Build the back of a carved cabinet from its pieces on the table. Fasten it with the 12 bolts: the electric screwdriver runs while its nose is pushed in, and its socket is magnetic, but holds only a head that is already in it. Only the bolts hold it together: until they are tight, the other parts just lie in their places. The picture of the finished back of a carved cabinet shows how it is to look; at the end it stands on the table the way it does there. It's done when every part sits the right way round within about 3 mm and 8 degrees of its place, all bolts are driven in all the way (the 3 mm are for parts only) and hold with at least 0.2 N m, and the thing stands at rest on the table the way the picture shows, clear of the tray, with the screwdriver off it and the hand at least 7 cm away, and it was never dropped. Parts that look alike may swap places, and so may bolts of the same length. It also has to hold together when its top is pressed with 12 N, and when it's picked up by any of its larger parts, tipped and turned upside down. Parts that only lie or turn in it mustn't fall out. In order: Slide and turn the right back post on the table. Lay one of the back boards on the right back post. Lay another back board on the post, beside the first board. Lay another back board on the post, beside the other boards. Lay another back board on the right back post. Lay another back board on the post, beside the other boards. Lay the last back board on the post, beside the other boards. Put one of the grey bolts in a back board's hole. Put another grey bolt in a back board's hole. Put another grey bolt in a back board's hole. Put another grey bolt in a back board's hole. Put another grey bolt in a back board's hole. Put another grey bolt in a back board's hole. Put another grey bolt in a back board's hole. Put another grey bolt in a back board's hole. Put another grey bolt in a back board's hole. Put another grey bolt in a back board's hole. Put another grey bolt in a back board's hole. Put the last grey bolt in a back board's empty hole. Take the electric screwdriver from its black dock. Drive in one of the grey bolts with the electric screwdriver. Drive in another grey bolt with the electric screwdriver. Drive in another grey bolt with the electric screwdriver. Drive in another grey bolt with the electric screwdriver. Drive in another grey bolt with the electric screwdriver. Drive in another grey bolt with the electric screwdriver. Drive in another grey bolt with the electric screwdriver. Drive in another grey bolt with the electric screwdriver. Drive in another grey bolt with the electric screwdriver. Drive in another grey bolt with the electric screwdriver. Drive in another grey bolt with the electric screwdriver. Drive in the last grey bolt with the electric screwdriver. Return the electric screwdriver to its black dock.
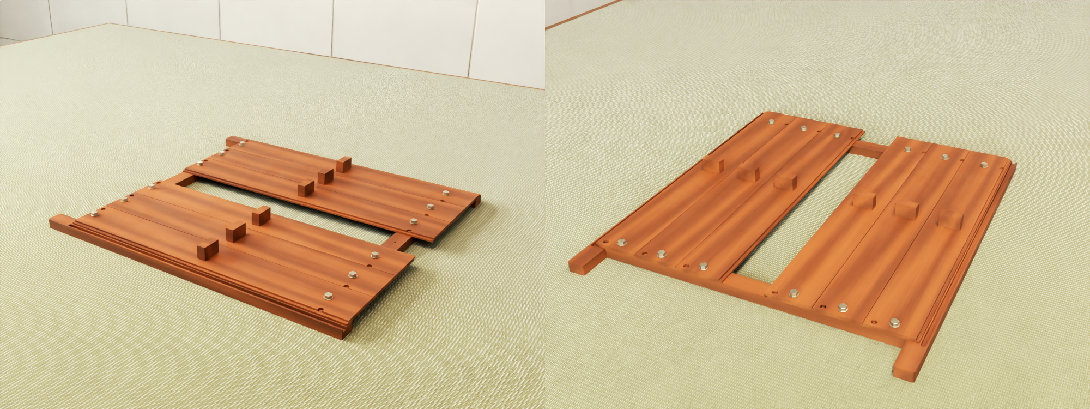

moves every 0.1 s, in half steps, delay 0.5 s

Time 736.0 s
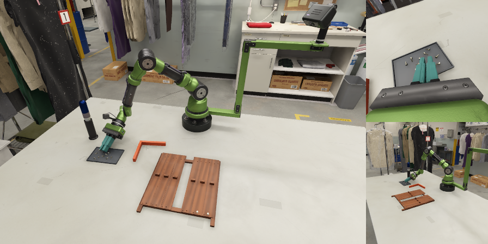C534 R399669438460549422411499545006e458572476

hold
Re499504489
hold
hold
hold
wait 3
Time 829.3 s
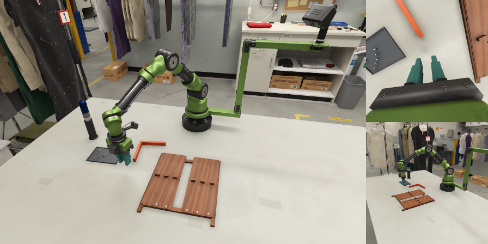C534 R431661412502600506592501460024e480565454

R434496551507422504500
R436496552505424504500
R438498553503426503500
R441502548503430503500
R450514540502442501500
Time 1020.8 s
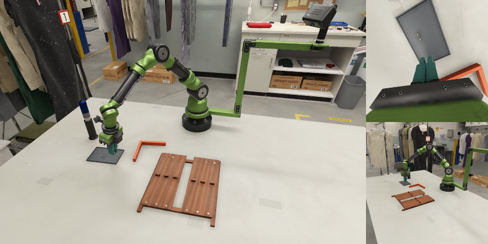C534 R418662426482598508542500591006e473561467

R598494474510492527500
R601492478509492529500
R599492481509492529500
R600494486509490529500
R601494490509490529500
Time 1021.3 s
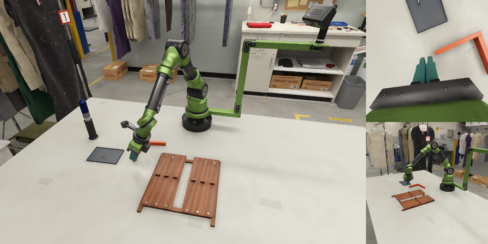C534 R443660415460590515534500594006e493556458

R601496495509490530500
R602496499508490532500
R602498504506490532500
R600498509506490532500
R589502512507492530500
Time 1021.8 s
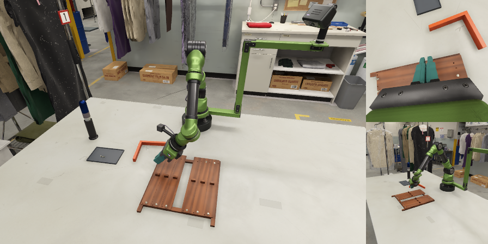C534 R470659410437575517526500596006e512557451

R571510510504494525500
R546520507503496516500
R521526505502498507500
R506524502
hold
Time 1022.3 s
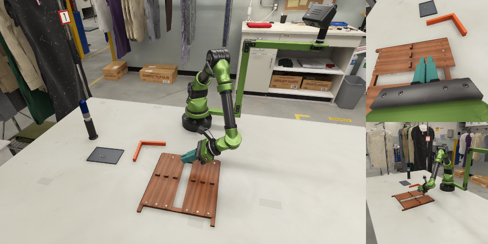C534 R497658410416553514517500599006e532564445

hold
R500500500
hold
hold
hold
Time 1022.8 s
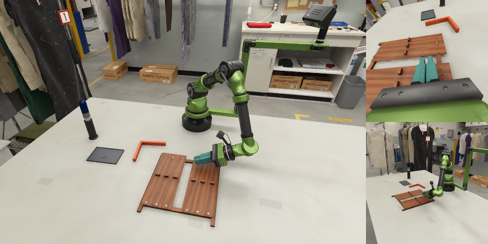C534 R508662412410541513514500599006e543573442

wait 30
R502502511
R504504525
R507506530499498502500
R505506527
R504506520500500500500
R504506514
R501506509
R501508504
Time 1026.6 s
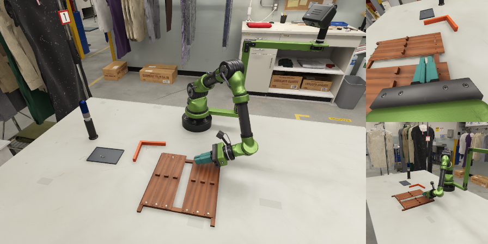C534 R509663414410541513514500599006e543572442

R500506500
R500504500
hold
hold
hold
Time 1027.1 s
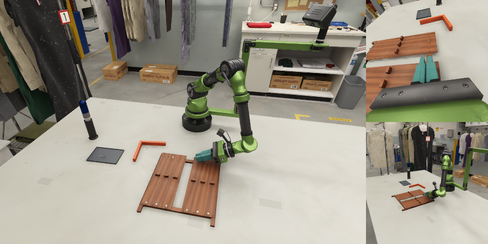C534 R510665419410541512513500599006e544572443

hold
Re511502504
hold
hold
hold
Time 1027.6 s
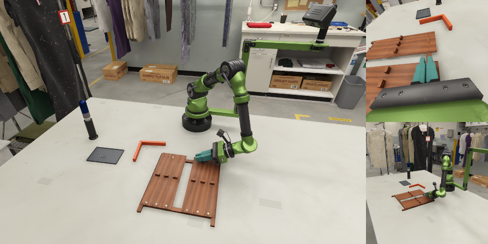C534 R510665419409541512514501599006e544572443

hold
hold
hold
R500498500
R498498499
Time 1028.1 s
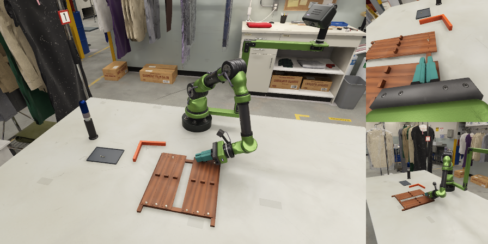C534 R510665419409541512514500599006e546573443

R494498498
R494500500
R498502499
R500502500
R500502500
R497502501
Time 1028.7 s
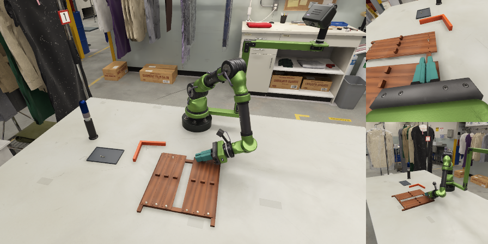C534 R509665419410541512513500599006e546572444

hold
R498502499
R500502500
hold
R500502500
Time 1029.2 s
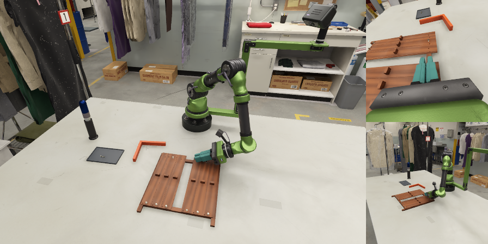C534 R509666419410541512513500599006e545572443

hold
hold
hold
Re516502508
hold
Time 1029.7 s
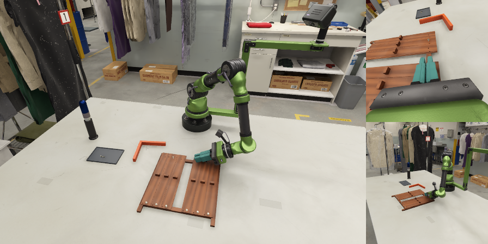C534 R509666419410541512513500599006e545573443

hold
hold
hold
R500500500500500500518
hold
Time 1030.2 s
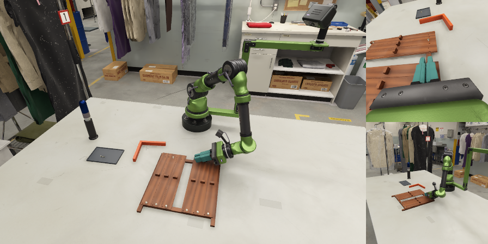C534 R509666419410541512513500599006e547573444

hold
hold
hold
hold
hold
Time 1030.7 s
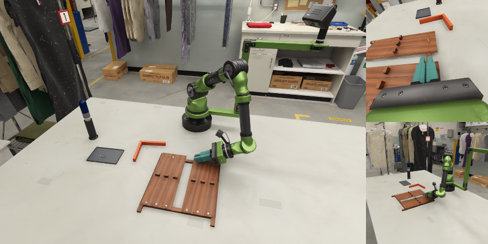C534 R509666419410541512513500599006e547573444

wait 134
R500492500
R500476500
R491458497499500497500
R470444488499500491500
R446446479499500485505
R421466471498500480500
R404486471497500478516
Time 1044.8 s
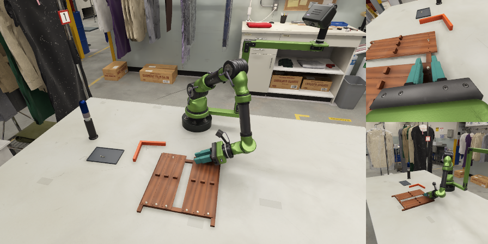C534 R509666419410541512513500599024e547572444

R398496476496500475500
R396500483496500475537
R392500488496500475500
R391500496496500475529
R391502503497500478500
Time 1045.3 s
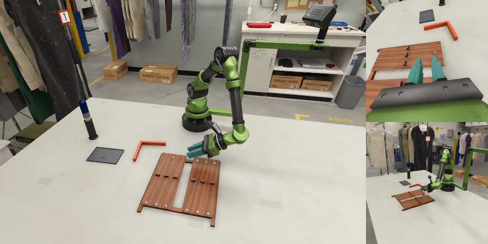C534 R498654415414550512513500599024e537561451

R393506510497500478514
R393504516497500478500
R395502521495498479500
R398502526495498479500
R400500533496500480500
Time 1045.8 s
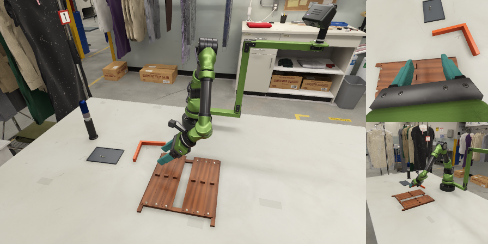C534 R470653411428568510514500599075e519554455

R402502540496500480500
R407502544496500480500
R410502547498500480500
R418504548498500482500
R431504546497498484500
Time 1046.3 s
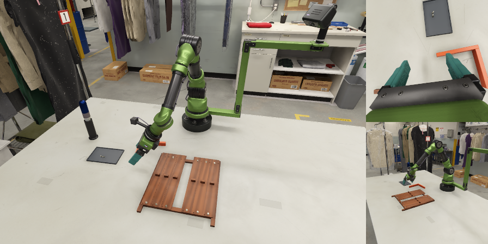C534 R441655416443582507513500599089e503553459

R446502539498498489500
R462502529499500491500
R476500519
R488500511501500498500
hold
